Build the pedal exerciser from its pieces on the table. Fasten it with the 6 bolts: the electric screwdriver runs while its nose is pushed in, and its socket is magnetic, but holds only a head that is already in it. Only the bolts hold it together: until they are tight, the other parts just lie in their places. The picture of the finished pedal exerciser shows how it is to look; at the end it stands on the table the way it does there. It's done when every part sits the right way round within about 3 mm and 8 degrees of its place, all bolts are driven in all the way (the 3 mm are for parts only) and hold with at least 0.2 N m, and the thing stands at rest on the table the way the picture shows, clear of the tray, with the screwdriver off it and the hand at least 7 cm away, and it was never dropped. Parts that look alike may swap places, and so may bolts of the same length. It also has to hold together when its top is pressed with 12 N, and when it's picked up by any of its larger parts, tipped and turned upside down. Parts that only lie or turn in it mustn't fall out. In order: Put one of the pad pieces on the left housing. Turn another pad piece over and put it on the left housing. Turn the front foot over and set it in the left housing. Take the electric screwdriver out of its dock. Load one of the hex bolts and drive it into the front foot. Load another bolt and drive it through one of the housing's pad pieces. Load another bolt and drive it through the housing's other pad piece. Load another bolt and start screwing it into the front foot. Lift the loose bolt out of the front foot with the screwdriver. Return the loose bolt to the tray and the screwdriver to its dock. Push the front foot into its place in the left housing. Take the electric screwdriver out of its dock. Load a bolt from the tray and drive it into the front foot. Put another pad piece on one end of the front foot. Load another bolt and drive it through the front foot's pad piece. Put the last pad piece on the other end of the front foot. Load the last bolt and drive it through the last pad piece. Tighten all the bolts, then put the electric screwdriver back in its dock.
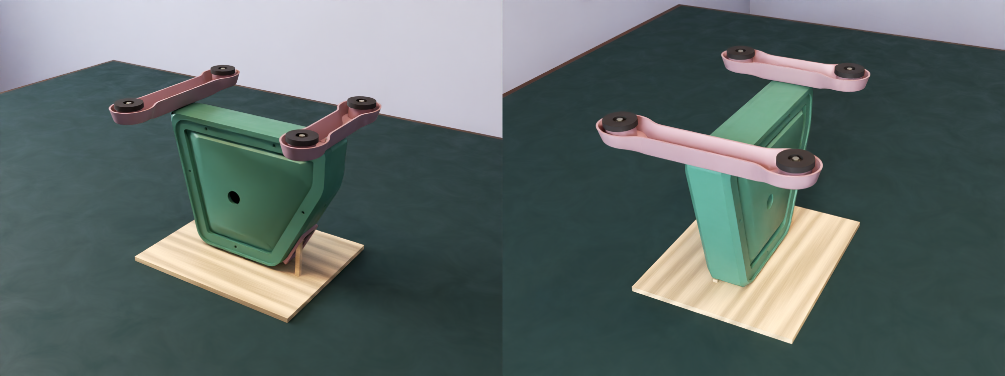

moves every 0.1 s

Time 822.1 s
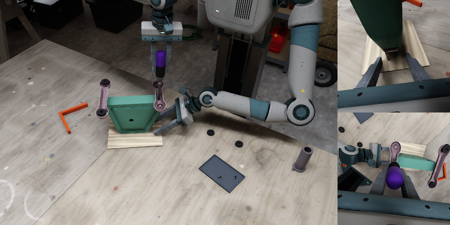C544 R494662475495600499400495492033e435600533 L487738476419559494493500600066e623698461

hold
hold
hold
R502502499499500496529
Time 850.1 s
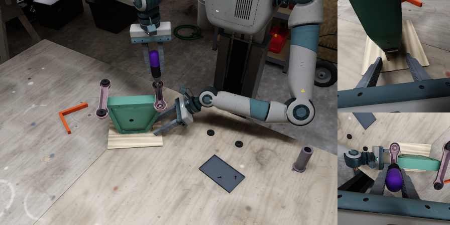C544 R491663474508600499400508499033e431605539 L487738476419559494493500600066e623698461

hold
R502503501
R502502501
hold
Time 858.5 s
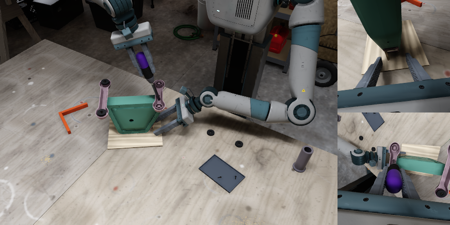C544 R483665474529596498404529498033e425613550 L487738476419559494493500600066e623698461

hold
hold
hold
hold
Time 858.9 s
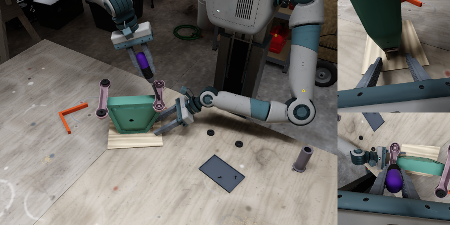C544 R483665474529596498404529497033e425613550 L487738476419559494493500600066e623698461

hold
hold
hold
hold
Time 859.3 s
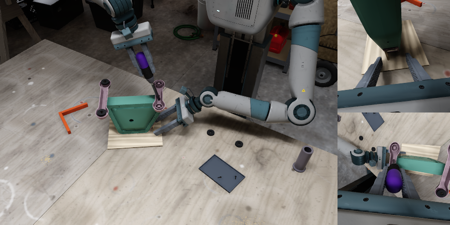C544 R483665475529596498404529498033e425613550 L487738476419559494493500600066e623698461

hold
hold
hold
R493505499501501493500
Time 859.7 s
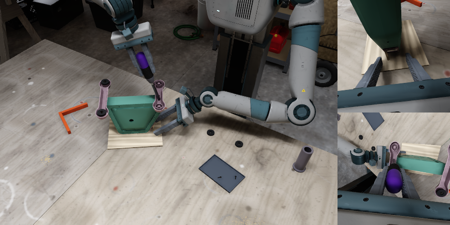C544 R483665475529596499404529498033e425613549 L487738476419559494493500600066e623698461

R491506499501501491500
R490507500501501490500
R490507500502501490500
R490507499
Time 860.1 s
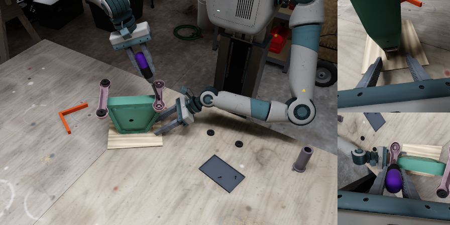C544 R483665475532595498405532498034e424614551 L487738477419559494493500600066e623698461

hold
hold
R490507499503501493500
hold
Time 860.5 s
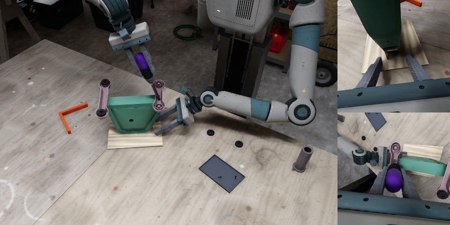C544 R483665475533594498406533497034e424615551 L488738477419559494493500600066e623698461

hold
hold
hold
hold
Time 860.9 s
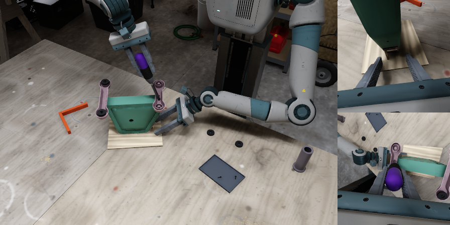C544 R483665475533594497406533496035e424615552 L488738477420559494493500600066e623698461

hold
hold
hold
hold
